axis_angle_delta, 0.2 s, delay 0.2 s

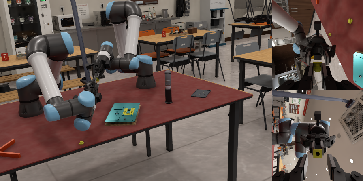R 468 -143 978, -70 58 42, 26 -34 90, 37. L 418 -103 1008, 70 -58 -42, -27 33 -90, 14. Camera 1956 -728 1427, -83 47 -30, 50 86 -6

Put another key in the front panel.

right position: -1.2 1.0 0.7; rotation: -0.98 -0.21 -0.08 0.4; gripper: 3.2
left position: 0.0 0.0 0.0; gripper: 0.9
